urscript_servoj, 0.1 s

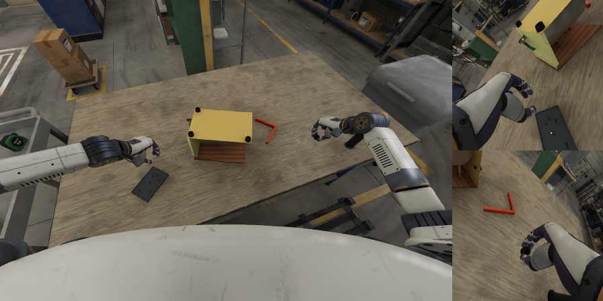R joints 16 49 -12 85 61 -59 -18, 566 -417 124, 0 0 -100, 94 34 0, 14, tips 15 33 124, 23 60 125, 6 63 125, -10 43 56, -22 42 51. L joints 58 77 -91 120 38 -36 46, 450 300 141, 0 0 -100, -94 34 0, 26, tips 15 -26 124, 24 -67 126, 7 -67 125, -10 -40 66, -21 -39 59. Torso joints 782. Base. Head 0 58. Camera 119 0 719, 53 0 -85, 0 -100 0
servoj([0.2840, 0.8478, -0.2142, 1.4917, 1.0589, -1.0214, -0.3193]) # right
rq_move(219) # right
set_thumb([0.015, 0.033, 0.124]) # right
set_index([0.023, 0.060, 0.125]) # right
set_middle([0.006, 0.063, 0.125]) # right
set_ring([-0.010, 0.043, 0.056]) # right
set_little([-0.022, 0.042, 0.051]) # right
servoj([1.0071, 1.3518, -1.5863, 2.0933, 0.6656, -0.6196, 0.8069]) # left
rq_move(186) # left
set_thumb([0.015, -0.026, 0.124]) # left
set_index([0.024, -0.067, 0.126]) # left
set_middle([0.007, -0.067, 0.125]) # left
set_ring([-0.010, -0.040, 0.066]) # left
set_little([-0.021, -0.039, 0.059]) # left
set_torso([0.782])
set_base([0.000, 0.000, 0.0000])
set_head([-0.0011, 1.0107])

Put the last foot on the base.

servoj([0.3529, 0.8251, -0.2533, 1.5950, 0.9817, -1.1113, -0.1767]) # right
rq_move(255) # right
set_thumb([0.015, 0.045, 0.120]) # right
set_index([0.022, 0.055, 0.123]) # right
set_middle([0.006, 0.056, 0.122]) # right
set_ring([-0.010, 0.044, 0.056]) # right
set_little([-0.021, 0.042, 0.051]) # right
servoj([1.0064, 1.3522, -1.5863, 2.0916, 0.6661, -0.6157, 0.8084]) # left
rq_move(187) # left
set_thumb([0.015, -0.027, 0.124]) # left
set_base([0.000, 0.000, 0.0001])
